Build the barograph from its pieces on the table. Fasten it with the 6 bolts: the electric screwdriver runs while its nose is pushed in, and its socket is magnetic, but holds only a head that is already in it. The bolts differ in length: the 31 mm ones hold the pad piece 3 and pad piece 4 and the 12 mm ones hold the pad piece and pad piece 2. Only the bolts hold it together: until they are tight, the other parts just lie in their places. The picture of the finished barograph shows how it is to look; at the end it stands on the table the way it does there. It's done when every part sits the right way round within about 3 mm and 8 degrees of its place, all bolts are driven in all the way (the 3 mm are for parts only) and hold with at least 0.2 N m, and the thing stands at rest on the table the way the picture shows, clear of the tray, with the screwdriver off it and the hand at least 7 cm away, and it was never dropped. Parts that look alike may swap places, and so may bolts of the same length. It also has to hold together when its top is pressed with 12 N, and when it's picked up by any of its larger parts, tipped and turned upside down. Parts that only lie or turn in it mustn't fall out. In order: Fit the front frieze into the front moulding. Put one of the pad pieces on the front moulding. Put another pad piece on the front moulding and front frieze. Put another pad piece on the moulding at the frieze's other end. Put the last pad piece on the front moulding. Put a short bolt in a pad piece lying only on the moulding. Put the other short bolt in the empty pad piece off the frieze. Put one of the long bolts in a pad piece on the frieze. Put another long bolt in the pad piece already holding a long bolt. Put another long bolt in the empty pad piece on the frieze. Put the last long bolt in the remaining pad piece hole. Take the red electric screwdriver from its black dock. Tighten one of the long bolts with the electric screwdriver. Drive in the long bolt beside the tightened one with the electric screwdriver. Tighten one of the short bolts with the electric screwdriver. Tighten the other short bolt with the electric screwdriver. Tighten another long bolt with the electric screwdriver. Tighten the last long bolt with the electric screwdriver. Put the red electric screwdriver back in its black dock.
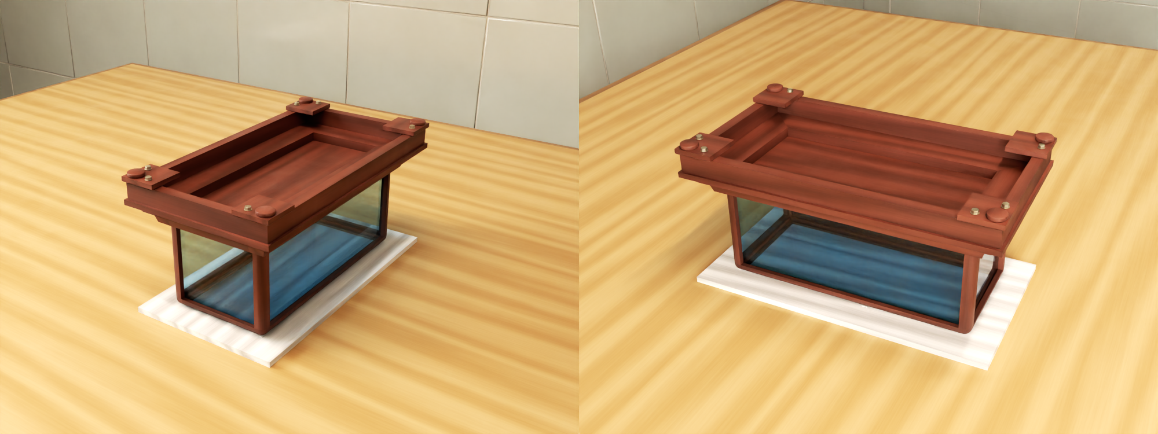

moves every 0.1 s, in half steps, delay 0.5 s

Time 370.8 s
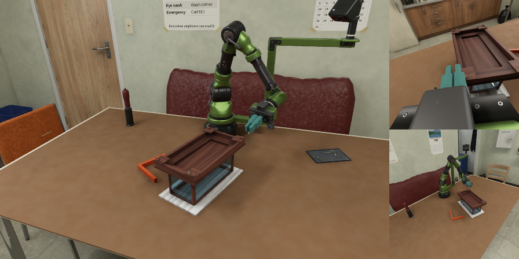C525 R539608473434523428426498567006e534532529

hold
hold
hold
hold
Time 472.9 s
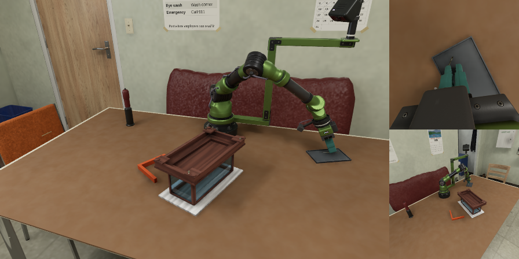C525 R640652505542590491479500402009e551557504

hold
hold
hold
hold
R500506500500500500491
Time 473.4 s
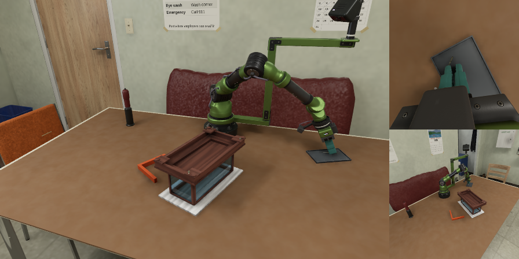C525 R640654505542590491479500402009e552558504

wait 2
R500506500
hold
R500498500
R500490500
R500476500
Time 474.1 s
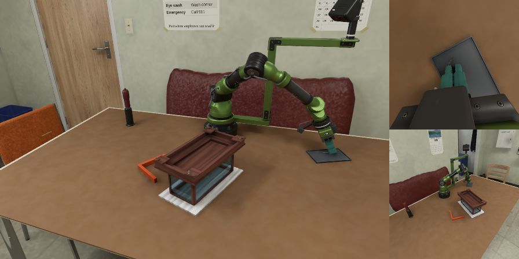C525 R640654504542590491479500402006e552558504

R500468500
R500478500
hold
hold
hold
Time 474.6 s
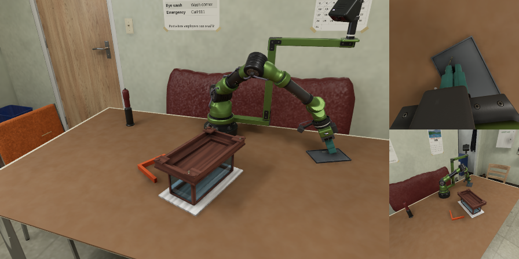C525 R640652504542590491479500402006e551557504

hold
hold
hold
hold
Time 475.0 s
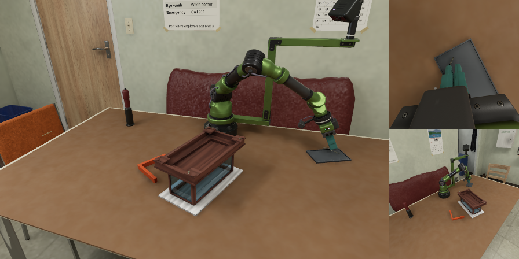C525 R640649504542590491479500402006e550556505

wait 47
R498498500
R487486494
R471468485502502502500
R454452471505504503500
R442440459507506503500
R431436455509506503500
R425438454509506503500
R424440450509506503500
R428442449511506502500
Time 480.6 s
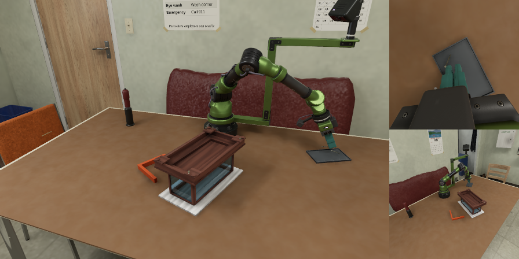C525 R634642501541591492477501403006e542552505

R426444450512504500500
R423446452514504498500e426510505
R422448457516504497500
R420450459515504495500
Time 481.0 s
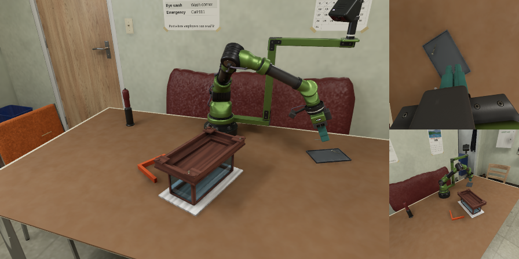C525 R618628490540592495472507404006e524548506

R418454461515504491500
R416458462514504487500
R412460462514504485500e429528512
R408460463513504483500
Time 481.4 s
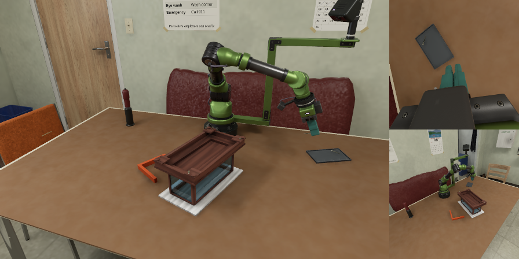C525 R604617481541591502470516406006e508549508

R406460463513504480500
R406460463512504476500
R409462465509504472500
R411464469505504471500
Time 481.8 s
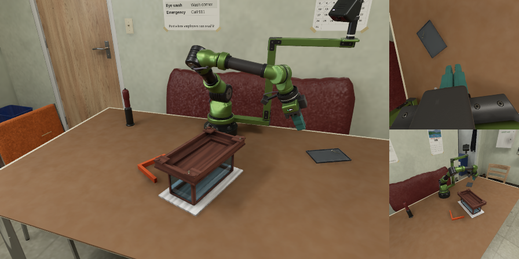C525 R586607472548587510469528409006e492553511

R412470471502506467500e443552520
R410476471500506465500
R410482475496506464500
R413486478492508465500
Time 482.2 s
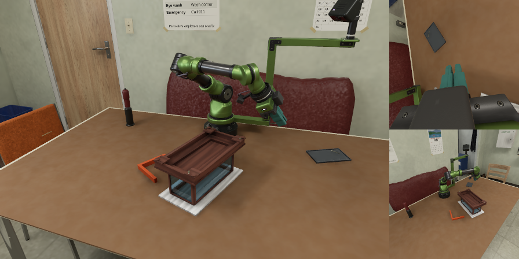C525 R565598464563576516472541413006e478561515

R415492480488510466500
R418494482486510468500
R418494484486512468500e466564528
R418494484485512470500
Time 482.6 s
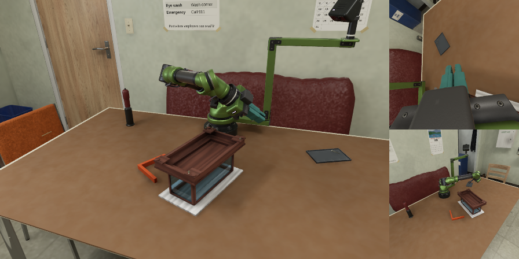C525 R543591456583555513481549415006e466572520

R420498485481512471500
R423498487479514473500
R421502489479516473500
R419504492479516475500
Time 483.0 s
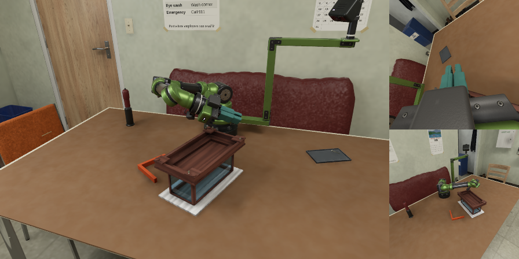C525 R524589452595532501486544412006e457586527

R422510493478516477500
R426514494476518478500e496564521
R426516496476518478500
R423516499476520480500
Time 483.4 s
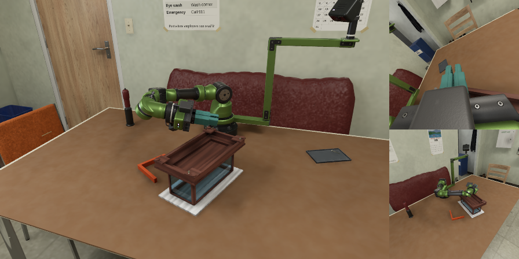C525 R506589449599510488485534407006e453598533

R423516499477520482500
R420518497475520482500
R420528495475522484500
R428538494477520486500
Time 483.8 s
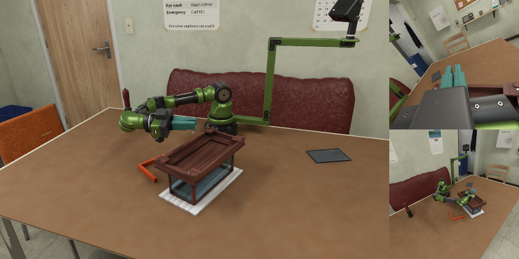C525 R492591448597492476478522405006e452611537

R450542492482516489500
R474542492489510494500
R493534493495504497500
R503526495
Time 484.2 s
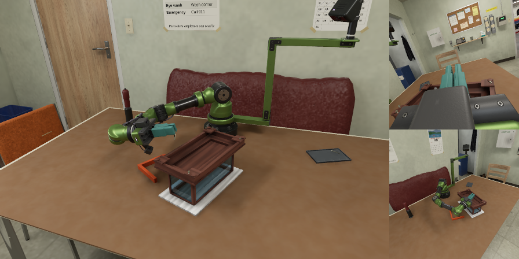C525 R474595447590473465465508407006e453620539

R504514497
hold
R500500500
hold
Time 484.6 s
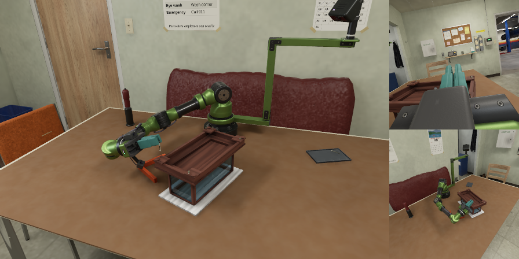C525 R464604446583462459456500410006e455626537

hold
hold
hold
hold
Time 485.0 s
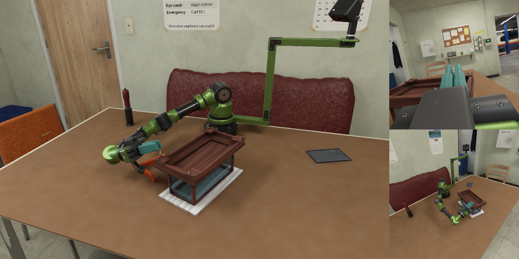C525 R465607445583462459456500410006e456627536

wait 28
R502500500
R508498501500498500500
R514498500498494500500e497488494
R518500499498492500500e494474491
R522500498500490502500e493468493
R520502499500492500500e493464493
R514502500500494500500e493458493
R506504501e493454493
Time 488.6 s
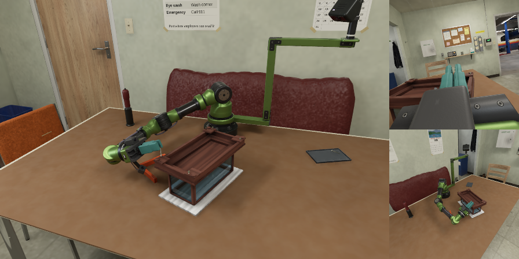C525 R466606445583462460457500410006e455626536

R498504502500500500500e493454495
R490504502502504500500e495456497
R484504501502506500500e496458499
R480502501500508500500e498464498
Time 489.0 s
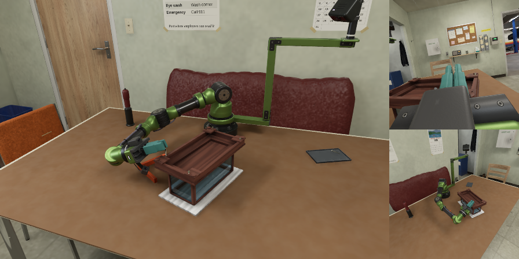C525 R470607445586462466463500407006e454618534

R480500501500508502500e498470500
R484500501500508502500e498478500
R490500500
R496500501
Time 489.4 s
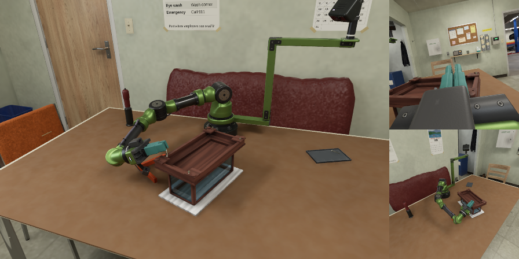C525 R469607445585462464462501408006e453608533

hold
hold
hold
hold
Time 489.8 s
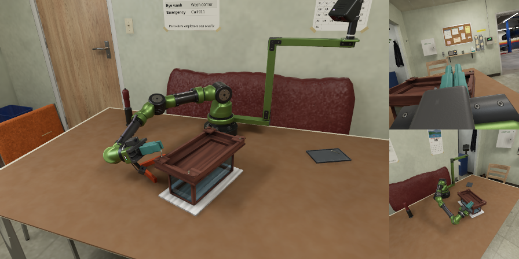C525 R465608445583463459456500410006e452603533

R500502500
R500504500
R500506500
hold
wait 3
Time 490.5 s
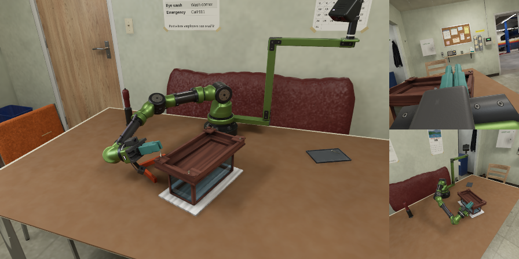C525 R465608445583463459456500410006e452604533

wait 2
R500502498
R498504498
R500504500
R500506500
R500506500
R500508500
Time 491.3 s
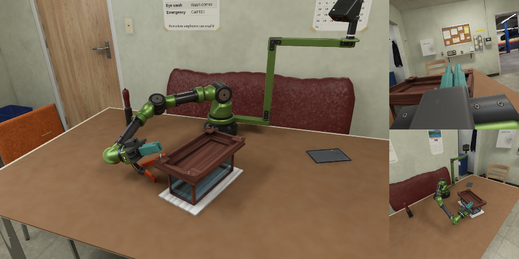C525 R465608445583463459456500410006e453604533

R500510500
R502510500
R502510500
R500510500
